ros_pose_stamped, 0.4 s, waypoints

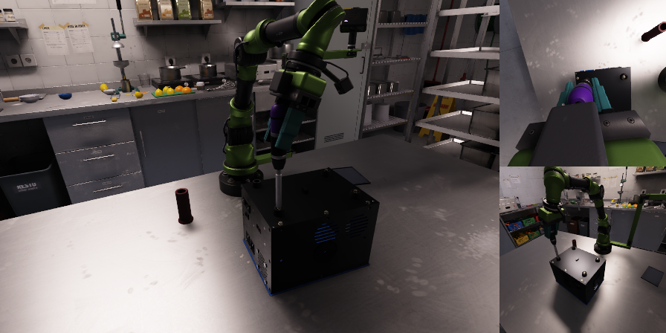R 455 -111 347, 1 -39 -92, -100 4 -3, 34. Camera 886 -369 524, -83 38 -42, 43 90 -3
pose: {position: {x: 0.4547, y: -0.1112, z: 0.3469}, orientation: {x: 0.677, y: -0.708, z: 0.148, w: 0.136}}
gripper: {position: 0.0344}

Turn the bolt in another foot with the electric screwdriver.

pose: {position: {x: 0.4547, y: -0.1111, z: 0.3464}, orientation: {x: 0.677, y: -0.707, z: 0.148, w: 0.138}}
gripper: {position: 0.0002}
